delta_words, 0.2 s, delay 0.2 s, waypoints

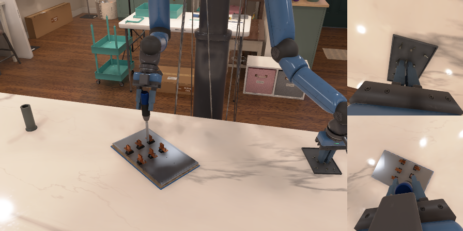R -106 559 983, -10 86 -49, -97 2 23, 35. L 555 730 895, 0 98 18, -100 1 -2, 9. Camera 747, 0 52 85, 100 0 0

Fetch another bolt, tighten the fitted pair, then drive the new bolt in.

R right 2 down 1 tipleft 1 close 35 L down 1 ccw 1 open 1
